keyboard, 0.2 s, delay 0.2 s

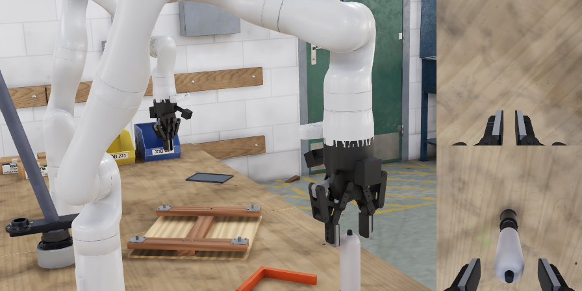R 186 338 912, 0 100 1, 87 -1 49, 58. L -184 403 1959, 0 100 1, -51 1 -86, 12. Camera 584, -1 21 98, 100 5 0

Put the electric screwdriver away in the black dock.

R> r20
